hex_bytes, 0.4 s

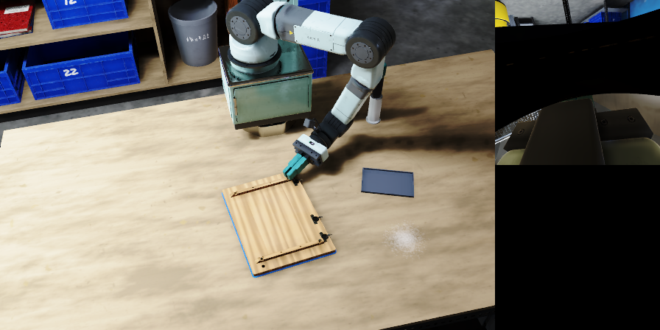R 51 1132 1075, -70 27 -66, 69 0 -73, 6. Camera 1173, -5 71 70, 100 6 0

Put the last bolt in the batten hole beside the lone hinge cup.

806800802800800800FF9
